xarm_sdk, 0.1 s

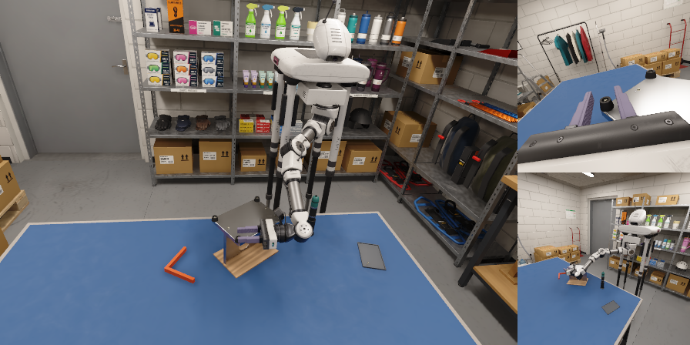R 841 -467 976, -2 -100 -3, -100 2 0, 38. Base. Camera 1638 -561 1700, -85 15 -50, 14 99 7
arm.set_servo_cartesian([841.1, -466.8, 976.4, -173.7, -88.5, -97.4])
arm.set_gripper_position(295)
base.move(0.0, 0.0, 0.0)

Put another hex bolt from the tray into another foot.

arm.set_servo_cartesian([841.5, -468.4, 977.2, -179.9, -84.3, -91.2])
base.move(-0.1, -0.2, 0.0)
